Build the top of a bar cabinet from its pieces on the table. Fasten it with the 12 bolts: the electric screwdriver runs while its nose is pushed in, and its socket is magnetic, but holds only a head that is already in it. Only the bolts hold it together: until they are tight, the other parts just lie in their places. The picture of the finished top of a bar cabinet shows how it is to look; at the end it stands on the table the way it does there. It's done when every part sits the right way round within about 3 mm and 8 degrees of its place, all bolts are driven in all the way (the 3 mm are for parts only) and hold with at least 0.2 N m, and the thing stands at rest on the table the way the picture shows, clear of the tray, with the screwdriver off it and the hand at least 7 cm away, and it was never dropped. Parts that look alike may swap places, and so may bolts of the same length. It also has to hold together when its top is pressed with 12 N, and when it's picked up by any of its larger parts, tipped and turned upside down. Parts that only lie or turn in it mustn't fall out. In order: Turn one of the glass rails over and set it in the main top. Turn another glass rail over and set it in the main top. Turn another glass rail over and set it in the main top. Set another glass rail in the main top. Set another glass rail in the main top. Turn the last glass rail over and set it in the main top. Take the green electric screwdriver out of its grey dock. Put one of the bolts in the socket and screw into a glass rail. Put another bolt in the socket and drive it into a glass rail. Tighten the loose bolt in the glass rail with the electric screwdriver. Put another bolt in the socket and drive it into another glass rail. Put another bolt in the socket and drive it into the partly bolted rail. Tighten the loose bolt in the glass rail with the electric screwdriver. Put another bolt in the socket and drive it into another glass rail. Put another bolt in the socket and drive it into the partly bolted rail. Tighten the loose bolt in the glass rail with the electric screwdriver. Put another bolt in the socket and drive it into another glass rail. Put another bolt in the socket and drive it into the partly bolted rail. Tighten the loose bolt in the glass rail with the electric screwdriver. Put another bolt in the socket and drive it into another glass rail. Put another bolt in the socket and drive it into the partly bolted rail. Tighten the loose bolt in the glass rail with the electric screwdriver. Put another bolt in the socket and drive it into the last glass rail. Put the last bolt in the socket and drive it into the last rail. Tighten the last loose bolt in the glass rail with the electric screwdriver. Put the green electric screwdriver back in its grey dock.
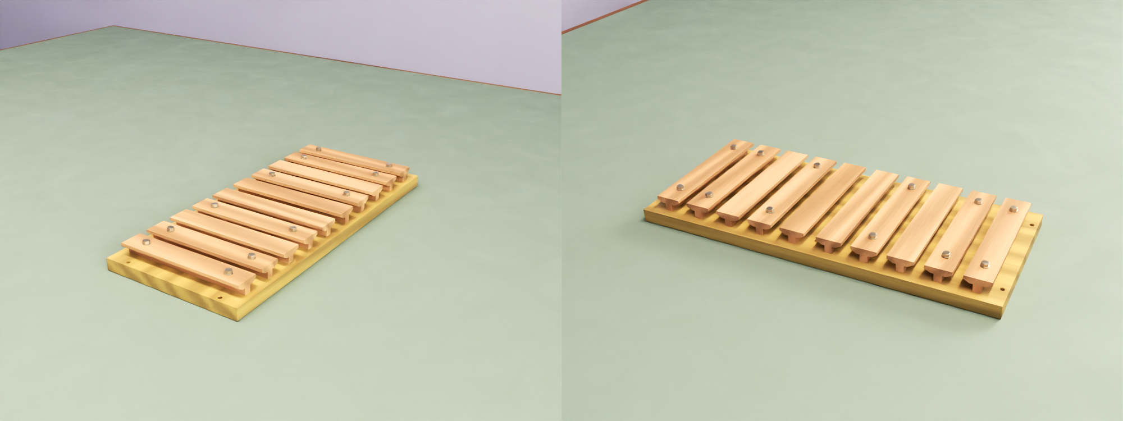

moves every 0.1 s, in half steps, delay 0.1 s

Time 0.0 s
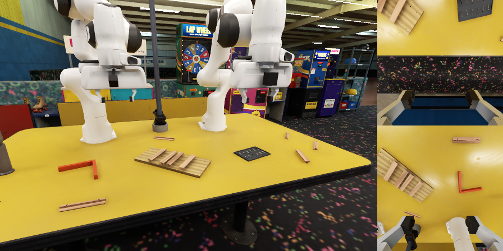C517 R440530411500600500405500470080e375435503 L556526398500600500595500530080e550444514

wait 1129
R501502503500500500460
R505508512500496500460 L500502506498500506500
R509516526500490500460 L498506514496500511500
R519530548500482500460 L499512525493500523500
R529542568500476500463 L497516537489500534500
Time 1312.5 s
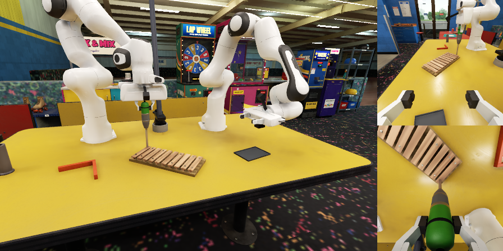C517 R452547458500600500405500470036e361436502 L567557457405511470470500595080e576449517

hold
hold
hold
hold
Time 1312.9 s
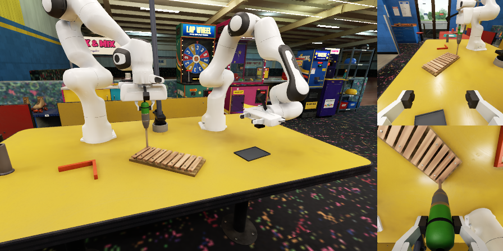C517 R452548458500600500405500470036e361436502 L567557457405511470470500595080e576449517

hold
R497508501
R497510501
hold
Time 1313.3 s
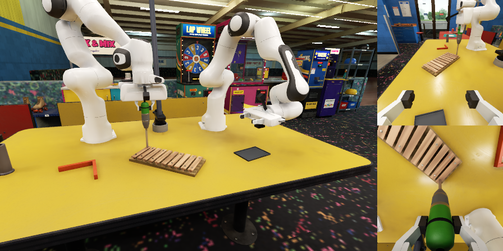C517 R452548458500600500405500470036e361436502 L567557457405511470470500595080e576449517

hold
hold
hold
hold
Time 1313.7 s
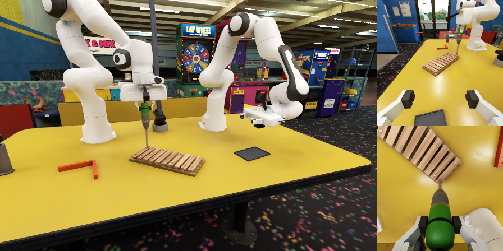C517 R452548458500600500405500470036e361436502 L567557457405511470470500595080e576449517

hold
hold
hold
hold
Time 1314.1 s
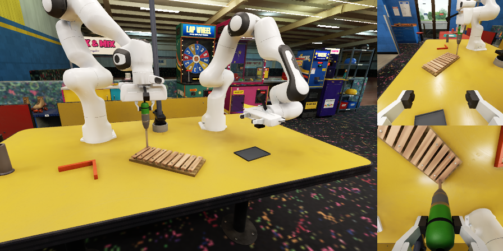C517 R452548458500600500405500470036e361436502 L567557457405511470470500595080e576449517

hold
hold
R497508501
hold
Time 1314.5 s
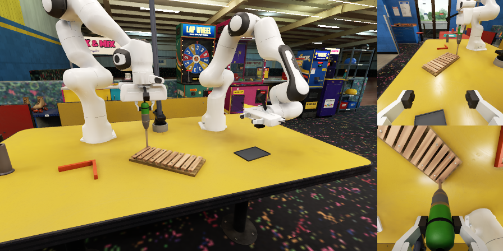C517 R452548458500600500405500470036e361436502 L567557457405511470470500595080e576449517

hold
hold
hold
hold
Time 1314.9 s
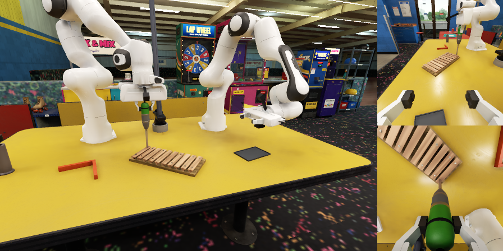C517 R452548458500600500405500470036e361436502 L567557457405511470470500595080e576449517

hold
hold
hold
hold
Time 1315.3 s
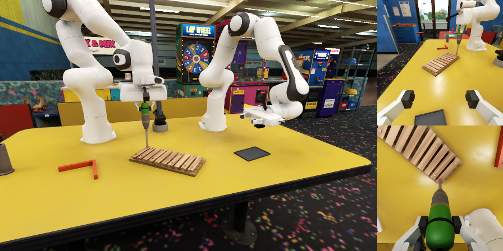C517 R452548458500600500405500470036e361436502 L567557457405511470470500595080e576449517

R498508499
hold
hold
R499508502
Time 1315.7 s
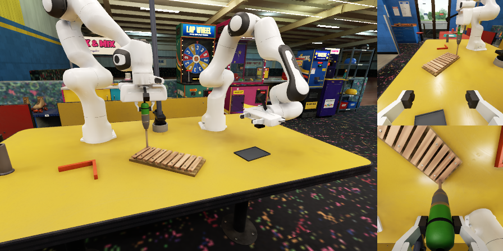C517 R452548458500600501405500469036e361436502 L567557457405511470470500595080e576449517

hold
hold
hold
hold
